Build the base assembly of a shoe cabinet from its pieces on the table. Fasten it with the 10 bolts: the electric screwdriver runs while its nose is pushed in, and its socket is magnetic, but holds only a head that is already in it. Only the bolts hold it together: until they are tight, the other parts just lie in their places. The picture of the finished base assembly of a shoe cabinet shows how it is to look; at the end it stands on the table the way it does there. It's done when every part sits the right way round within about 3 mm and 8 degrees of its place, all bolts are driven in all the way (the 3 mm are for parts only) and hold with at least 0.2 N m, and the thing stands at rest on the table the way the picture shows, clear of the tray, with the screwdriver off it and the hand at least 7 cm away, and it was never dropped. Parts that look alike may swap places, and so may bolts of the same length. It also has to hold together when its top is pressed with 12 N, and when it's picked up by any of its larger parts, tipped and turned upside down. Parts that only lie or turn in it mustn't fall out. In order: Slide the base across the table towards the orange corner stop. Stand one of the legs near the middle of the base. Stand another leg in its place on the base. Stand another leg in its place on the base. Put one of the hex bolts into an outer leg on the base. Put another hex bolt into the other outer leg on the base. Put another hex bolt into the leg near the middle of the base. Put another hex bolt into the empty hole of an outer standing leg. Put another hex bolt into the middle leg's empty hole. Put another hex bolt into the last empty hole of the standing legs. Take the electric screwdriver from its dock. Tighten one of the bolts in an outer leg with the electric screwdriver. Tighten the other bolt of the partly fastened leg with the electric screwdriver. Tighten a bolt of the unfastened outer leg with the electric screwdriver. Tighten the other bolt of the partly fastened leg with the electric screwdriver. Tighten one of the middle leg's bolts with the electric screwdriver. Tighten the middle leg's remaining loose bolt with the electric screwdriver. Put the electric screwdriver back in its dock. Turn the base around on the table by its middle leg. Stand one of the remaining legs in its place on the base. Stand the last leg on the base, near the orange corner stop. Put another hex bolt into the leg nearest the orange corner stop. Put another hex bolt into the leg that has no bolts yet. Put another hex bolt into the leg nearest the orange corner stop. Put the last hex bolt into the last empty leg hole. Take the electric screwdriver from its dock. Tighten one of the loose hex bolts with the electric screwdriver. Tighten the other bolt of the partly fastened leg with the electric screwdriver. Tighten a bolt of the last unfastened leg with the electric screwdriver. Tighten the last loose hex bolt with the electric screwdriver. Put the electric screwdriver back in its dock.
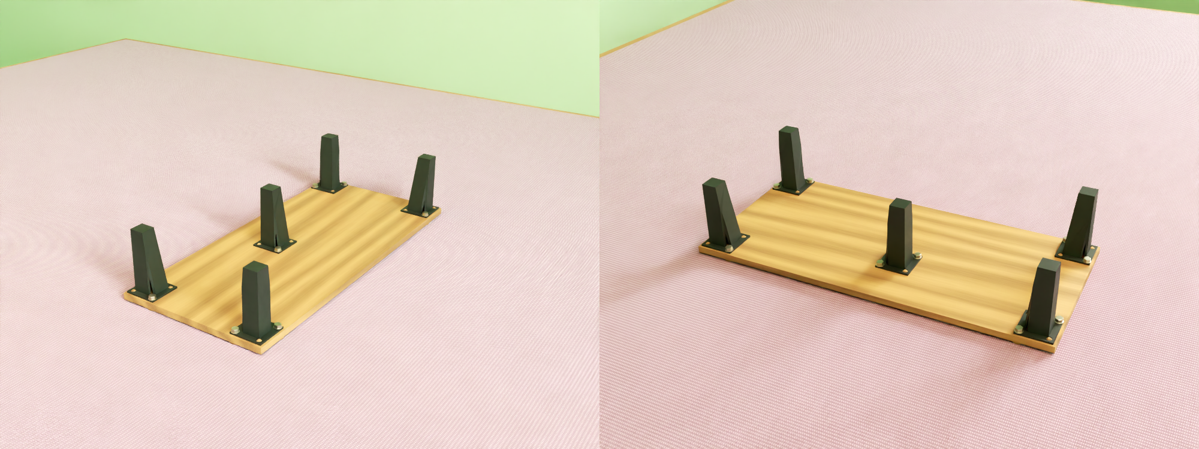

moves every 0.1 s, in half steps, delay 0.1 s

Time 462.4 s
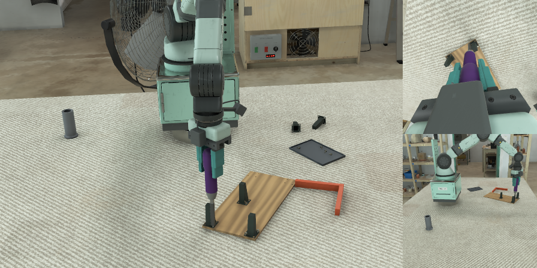C524 R494666560500600500431500573035e498564630

R500504500
R502502502
R502504502
hold
